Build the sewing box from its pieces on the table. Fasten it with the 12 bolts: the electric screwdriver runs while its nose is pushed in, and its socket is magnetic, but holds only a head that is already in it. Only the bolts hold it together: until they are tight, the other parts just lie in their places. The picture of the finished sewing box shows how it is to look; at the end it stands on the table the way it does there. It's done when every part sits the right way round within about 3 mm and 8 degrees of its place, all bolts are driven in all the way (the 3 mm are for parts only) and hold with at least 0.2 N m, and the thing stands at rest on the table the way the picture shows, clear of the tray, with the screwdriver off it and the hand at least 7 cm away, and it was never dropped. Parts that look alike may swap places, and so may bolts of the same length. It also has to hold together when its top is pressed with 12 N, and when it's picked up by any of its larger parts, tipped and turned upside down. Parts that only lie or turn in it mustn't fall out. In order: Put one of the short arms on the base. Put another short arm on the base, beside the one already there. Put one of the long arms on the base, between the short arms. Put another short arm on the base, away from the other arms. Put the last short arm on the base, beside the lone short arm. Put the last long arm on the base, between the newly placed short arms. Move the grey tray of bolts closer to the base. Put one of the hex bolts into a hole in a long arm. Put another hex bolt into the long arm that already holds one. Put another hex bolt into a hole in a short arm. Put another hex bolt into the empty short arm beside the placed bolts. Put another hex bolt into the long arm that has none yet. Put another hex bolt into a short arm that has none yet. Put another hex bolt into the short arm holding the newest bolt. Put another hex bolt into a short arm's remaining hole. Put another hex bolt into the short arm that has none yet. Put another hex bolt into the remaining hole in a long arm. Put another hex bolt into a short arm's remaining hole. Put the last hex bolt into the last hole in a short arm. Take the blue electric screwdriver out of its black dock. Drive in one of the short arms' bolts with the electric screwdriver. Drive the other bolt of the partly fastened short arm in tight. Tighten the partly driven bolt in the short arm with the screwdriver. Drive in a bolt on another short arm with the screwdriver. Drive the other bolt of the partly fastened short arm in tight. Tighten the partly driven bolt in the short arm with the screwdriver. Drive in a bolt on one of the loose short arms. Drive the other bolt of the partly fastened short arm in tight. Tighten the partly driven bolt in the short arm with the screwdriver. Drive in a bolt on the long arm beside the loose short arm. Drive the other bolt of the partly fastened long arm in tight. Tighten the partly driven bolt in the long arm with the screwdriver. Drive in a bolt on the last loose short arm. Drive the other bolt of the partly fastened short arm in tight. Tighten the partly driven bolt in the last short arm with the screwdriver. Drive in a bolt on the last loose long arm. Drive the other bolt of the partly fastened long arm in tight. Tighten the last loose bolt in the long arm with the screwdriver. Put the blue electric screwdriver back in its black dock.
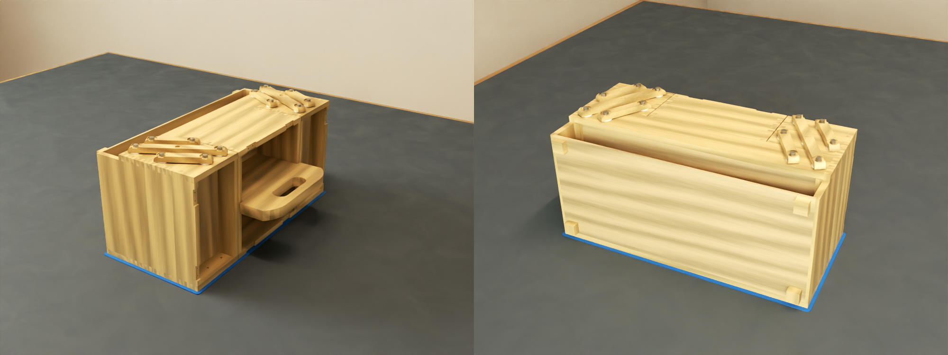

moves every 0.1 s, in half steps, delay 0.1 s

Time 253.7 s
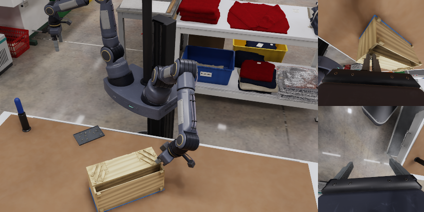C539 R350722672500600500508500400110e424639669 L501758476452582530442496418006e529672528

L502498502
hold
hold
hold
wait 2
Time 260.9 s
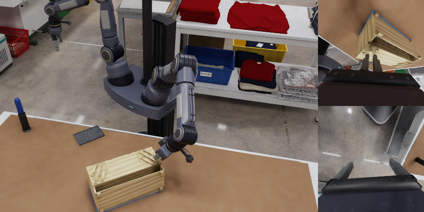C539 R350722672500600500508500400110e424639669 L498749479452584527439490422014e528665534

L440442548471516503496
L429448556467520502500
R502500502500502500500 L424460559467520500500
L422472559467520500500
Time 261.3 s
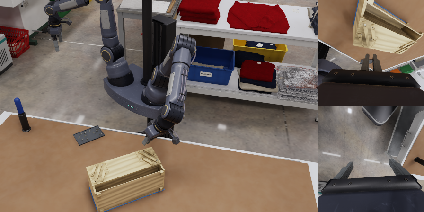C539 R350722672500600500507500400110e424639669 L483739490454588513430473434010e527652550

L420480561467520500500
L418488560470520499500
L418496558470520497500
L418502560468522496500
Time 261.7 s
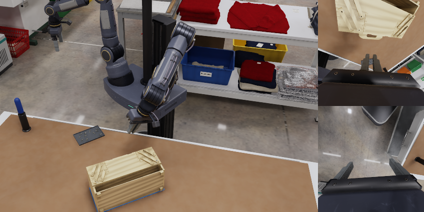C539 R350722672500600500507500400110e424639669 L466737502456590500421461453010e527646562

L422506561468522496500
L424512559468520496500
L420520559469520494500
L420526561469520492500
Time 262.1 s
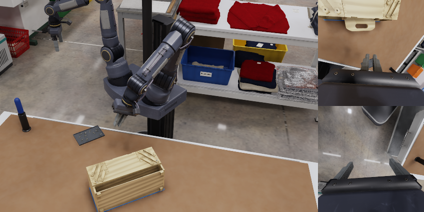C539 R350722673500600500507500400110e424639669 L449740515458590485414456476010e526645565

L420530559469520492500
L422534561469520490500
L424538561469520490500
L428542558469520490500e395498497
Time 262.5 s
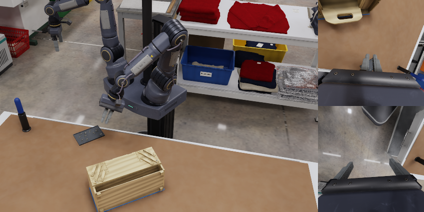C539 R350722672500600500507500400110e424639669 L433748528461588471409460499010e513645560

L429548554469520490500
L431554553470520488500
L436560551468518486500
L443562546470518486500
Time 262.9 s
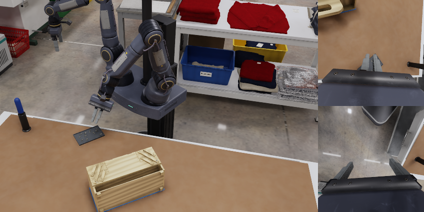C539 R350722673500600500507500400110e424639669 L418760539464583457407471521010e485647562

L445568545470518486500
L450576540470516486500
L455580534472516485500
L466576528476516485500
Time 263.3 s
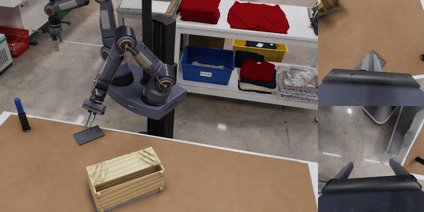C539 R350722673500600500507500400110e424639669 L407776548467576444408488537010e457660569

L476570520480512488500
L486558512485508491500
L493544507491506494500
L497524504
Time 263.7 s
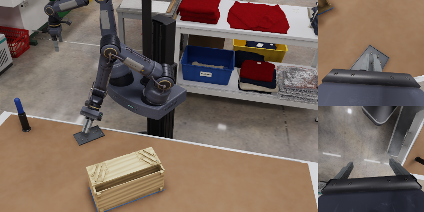C539 R350722673500600500507500400110e424639669 L403789551468571438411499545010e443672575

L500510502498500500500
R502498500 L502502500
hold
hold
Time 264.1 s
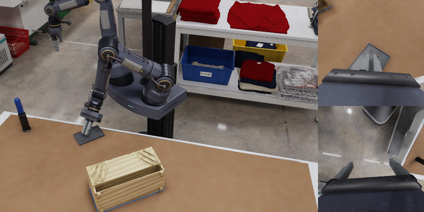C539 R350722673500600500507500400110e424639669 L403790551468571437411500545010e441674576

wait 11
L502498498
L501500496
L498502491500502500500
L493504482
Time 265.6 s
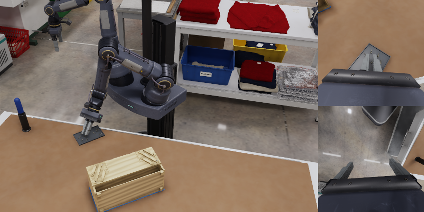C539 R350722673500600500507500400110e424639669 L402791550468571437411500545010e441674575

L492506478500502500500
L490506476500504500500
L491506480
L496508487
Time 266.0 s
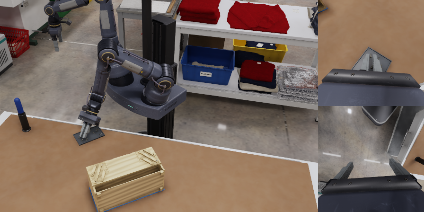C539 R350722673500600500507500400110e424639669 L400792545467571438412500547010e441676573

L499508494
L498508498
L500508498
L502508500
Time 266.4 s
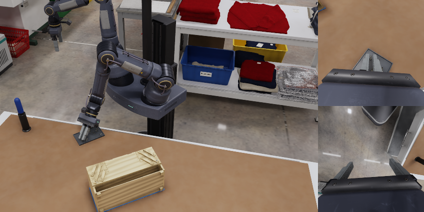C539 R350722673500600500507500400110e424639669 L399794544467571438412500547010e440678572

hold
hold
L502500500500500500490
hold
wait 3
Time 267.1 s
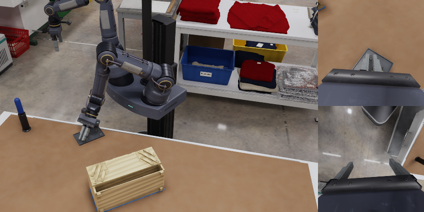C539 R350722673500600500507500400110e424639669 L399795544467571438412500547007e440678572

hold
L504500499
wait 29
L502496500
L502490500
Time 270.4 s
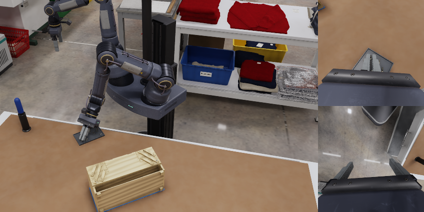C539 R350722673500600500507500400110e424639669 L399795544467571438412500547006e440678572

L502478498504496503500
L504466499505492505500
L509458496510482512500
L513454494515470517500
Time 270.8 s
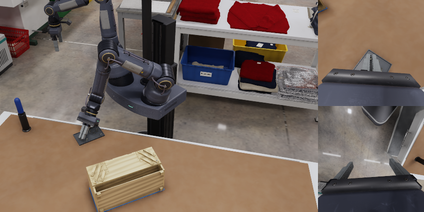C539 R350722673500600500507500400110e424639669 L400790544468572438410497543006e444673571

L518454489520460522500
L521456487524452525500
L525460486524450527500
L527462485524448527500
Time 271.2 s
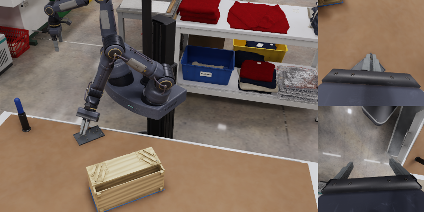C539 R350722673500600500507500400110e424639669 L403780542474577441403477512006e453665566

L530462483522446526500
L532464479522444524500
L534466480520442524500
L536466480518442524500
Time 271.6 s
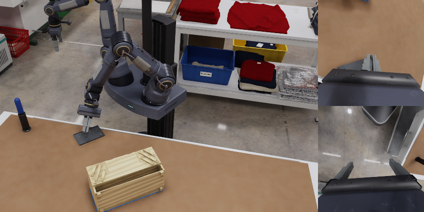C539 R350722673500600500507500400110e424639669 L409773538482582445414461469006e463659561

L536468480516444523500
L537470476514444521500
L539472477513442521500
L538474479513442521500
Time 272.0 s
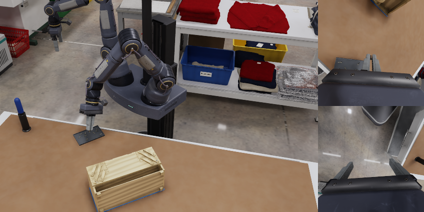C539 R350722673500600500507500400110e424639669 L416766533491586450443454432006e472654559

L538474479511442520500
L539474477509440518500
L539476475507438518500
L541476475507440518500
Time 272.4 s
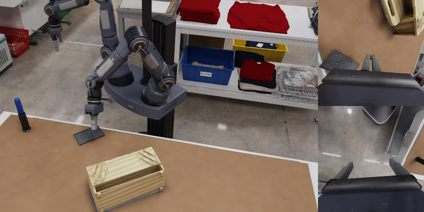C539 R350722673500600500507500400110e424639669 L424761529500589454485455412006e479651558

L543478475505440517500
L545478476503438515500
L543482475502438513500
L542482473499438514500e523496494
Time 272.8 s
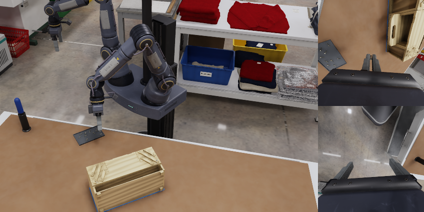C539 R350722673500600500507500400110e424639669 L433756523509591459530458414006e485649558

L543482473499438514500
L545482474498438512500
L542484473496438511500
L542486473494438511500
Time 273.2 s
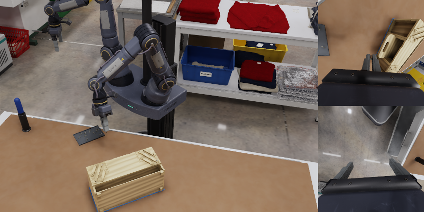C539 R350722673500600500507500400110e424640669 L440753518517592464565462434006e488649557

L544486471492438509500
L546488472490438508500
L548490472491438506500
L546490472489438506500
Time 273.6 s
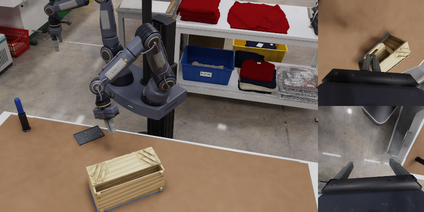C539 R350722673500600500507500400110e424640669 L450750511527591470591466478006e490648557

L543492473487436506500
L543496473485436505500
L543498473483440505500
L545498474481440503500
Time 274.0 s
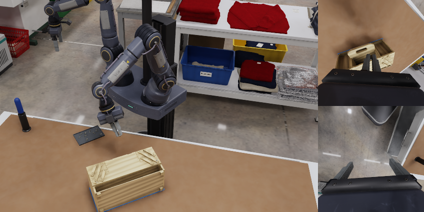C539 R350722673500600500507500400110e424640669 L459749505536590476592470525006e489649556

L543496475481440503500
L543498473479440502500
L544500471478440500500
L544504471478442498500
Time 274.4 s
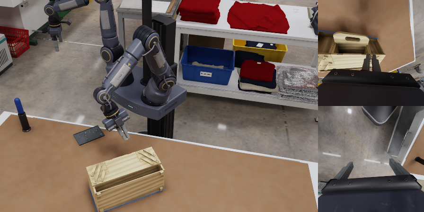C539 R350722673500600500507500400110e424640669 L468749499545588481571478566006e486651555

L543506473476444500500
L543510475476446500500
L538514479478452498500
L530518483482462497500
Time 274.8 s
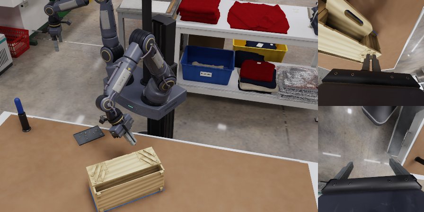C539 R350722673500600500507500400110e424640669 L476750494551585486542490590006e482653553

L518518491488476498500
L511516496494488499500
L506510499496494501500
L502506500
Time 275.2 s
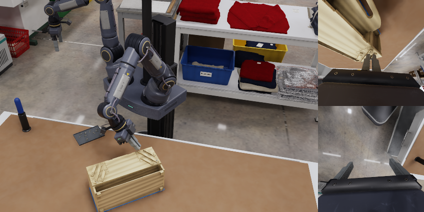C539 R350722672500600500507500400110e424640669 L480754491555582489523498597006e478656551

L502502502500500500500
hold
hold
hold
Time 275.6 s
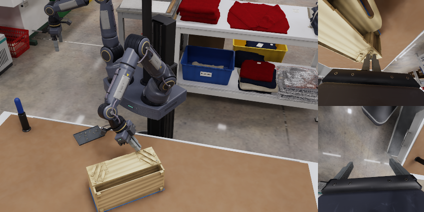C539 R350722672500600500507500400110e424640669 L480755491555583489522498598006e478656551

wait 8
L500500500
L500502500
L500506500
L500508500
L500508500
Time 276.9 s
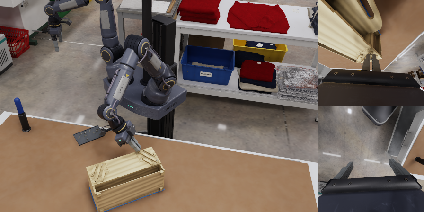C539 R350722673500600500507500400110e424640669 L480756491555582489522498598006e477657550

L500506500
L502504502
L502502502
L502502500
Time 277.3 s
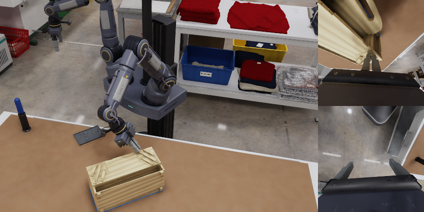C539 R350722672500600500507500400110e424640669 L480757491555583489522498598006e476658550

hold
hold
hold
hold
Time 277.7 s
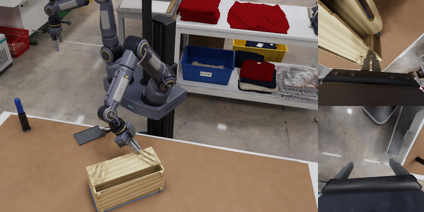C539 R350722672500600500507500400110e424640669 L480758491555583489522498598006e476658550

hold
hold
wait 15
L504500503500500500515
L504500503500500500505
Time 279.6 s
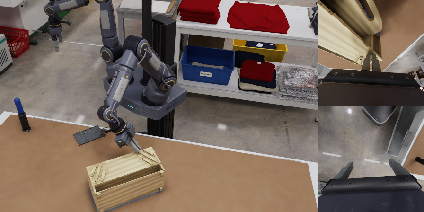C539 R350722672500600500507500400110e424640669 L480758491555583489522498598006e476658550

hold
hold
hold
hold
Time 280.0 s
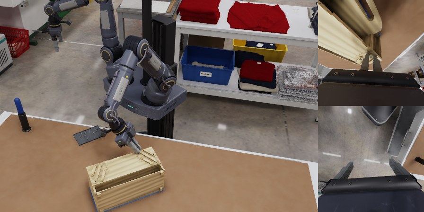C539 R350722672500600500507500400110e424640669 L480758491555582489522498598011e476658550

hold
hold
hold
hold
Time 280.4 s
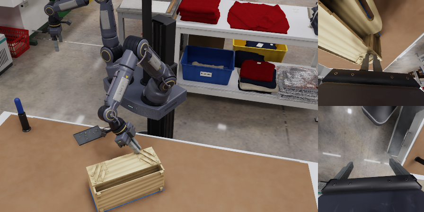C539 R350722672500600500507500400110e424640669 L480758491555582489522498598011e476658550

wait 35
L502496500
L500494500
L500486502502504500500
L497476506504508501503
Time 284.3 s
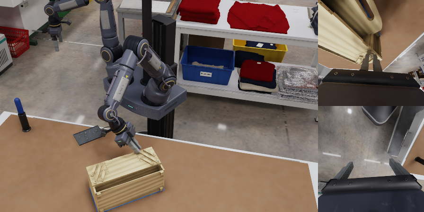C539 R350722672500600500507500400110e424640669 L480757491555583489523498597011e477657550

L490470512508518501500
L480470519514532501500
L471474525520544500500
L462482530523552498503
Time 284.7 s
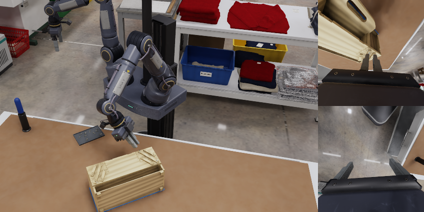C539 R350722673500600500507500400110e424640669 L477751494553584486539491592014e480654553

L459488535525558498496
L459492535523558498500
L459498537523560496500
L459500537521560494507
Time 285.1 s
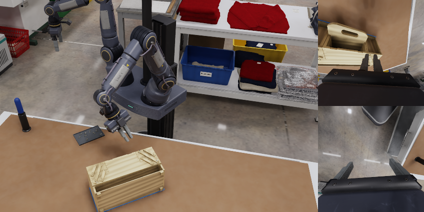C539 R350722673500600500507500400110e424640669 L467749502546586478576474560010e485650557

L459502537520560493500e511494504
L461502538520560493500
L461504536520560491500
L461506536518560489500
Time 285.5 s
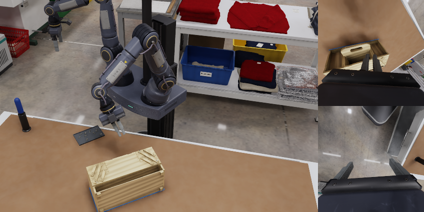C539 R350722673500600500507500400110e424639669 L458750510540587472592464517010e486649558

L461506538516560489500
L460506540514562488500
L461508536514562488500
L461512536513560486500
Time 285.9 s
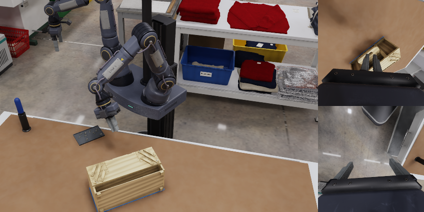C539 R350722673500600500507500400110e424639669 L449752518533587465585456472010e485649560

L459512535511560484500
L461510536511560484500
L461512536509560481500
L461514538508560481500
